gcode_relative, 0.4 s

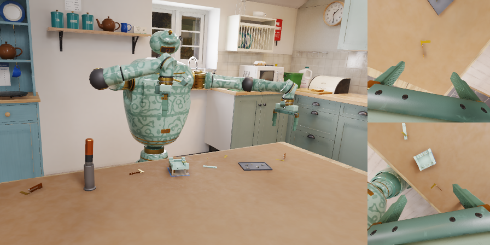R 451 -152 291, 0 0 -100, 88 -48 0, 110. L 532 537 181, 0 0 -100, -97 -24 0, 110. Base. Camera 1618 -724 549, -84 49 -23, 49 87 4

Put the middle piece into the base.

T1 G91 G1 X0.6 Y34.3 Z-7.8 A5.5 B-1.5 C-4.8 S110.0
T2 G91 G1 X1.5 Y4.5 Z-27.0 A0.6 B-1.2 C4.0 S70.0
